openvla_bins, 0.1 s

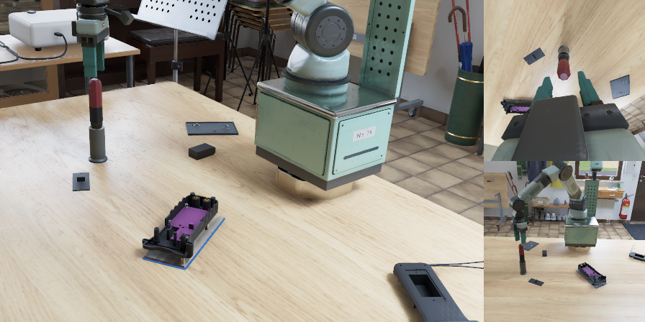R -356 -223 1455, -6 91 40, 7 -40 91, 52. Camera 1405, 6 -91 -40

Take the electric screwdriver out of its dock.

127 136 130 128 125 127 141
